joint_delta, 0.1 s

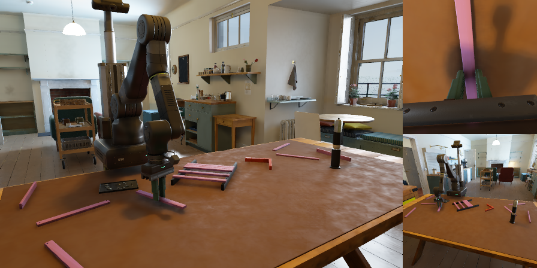R joints -4 55 98 0 27 -18, 509 -36 30, 1 0 -100, 38 -93 0, 19. Torso joints 490. Base. Camera 1356 -373 415, -84 51 -19, 52 85 -1

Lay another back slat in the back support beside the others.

R468454536488516529481 B500500500
